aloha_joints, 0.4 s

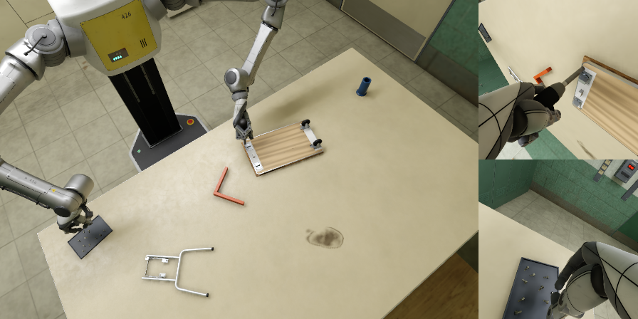R joints 63 75 -92 97 -121 80 -34, 509 -496 814, 9 3 -100, -13 -99 -4, 0, tips 18 40 122, 19 62 124, 7 47 80, -11 44 72. L joints 71 70 -121 119 -32 -44 24, 597 256 894, 92 25 -31, -7 87 49, 0, tips 25 -81 121, 25 -84 102, 6 -55 88, -13 -43 79. Torso joints 744. Base. Camera 1122 -135 1894, -41 23 -88, 57 82 -5
[1.243, 1.215, -2.109, 2.080, -0.567, -0.766, 0.412, 0.00, 0.025, -0.081, 0.121, 0.025, -0.084, 0.102, 0.006, -0.055, 0.088, -0.013, -0.043, 0.079, 1.098, 1.310, -1.611, 1.688, -2.120, 1.395, -0.596, 0.00, 0.018, 0.040, 0.122, 0.019, 0.062, 0.124, 0.007, 0.047, 0.080, -0.011, 0.044, 0.072, 0.744, 0.000, 0.000, 0.000]

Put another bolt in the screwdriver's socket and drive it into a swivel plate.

[1.248, 1.221, -2.109, 2.088, -0.561, -0.764, 0.406, 0.00, 0.029, -0.095, 0.110, 0.025, -0.078, 0.101, 0.006, -0.054, 0.084, -0.012, -0.044, 0.074, 1.098, 1.310, -1.611, 1.688, -2.119, 1.396, -0.597, 0.00, 0.018, 0.040, 0.122, 0.019, 0.061, 0.124, 0.006, 0.047, 0.080, -0.011, 0.043, 0.071, 0.744, 0.000, 0.000, 0.000]
